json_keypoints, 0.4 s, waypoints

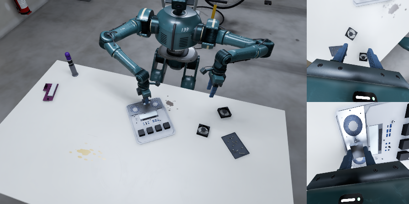R 456 -84 86, -2 5 -100, 78 62 2, 33. L 437 283 268, 21 -7 -98, -94 -28 -18, 58. Base. Camera 1256 210 1136, -59 -18 -78, -29 96 0
{"right": {"points": [458.3, -90.1, 206.2, 435.0, -100.5, 86.0, 476.6, -67.4, 86.8]}, "left": {"points": [411.3, 291.4, 385.5, 399.9, 272.1, 261.3, 473.3, 294.3, 275.6]}, "base": [0.0, 0.0, 0.000]}

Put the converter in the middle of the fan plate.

{"right": {"points": [455.7, -89.0, 174.2, 440.0, -99.9, 54.1, 472.3, -77.0, 54.3]}, "left": {"points": [405.2, 298.9, 385.0, 398.2, 287.6, 259.6, 470.8, 309.6, 277.8]}, "base": [-0.5, 0.0, 0.000]}
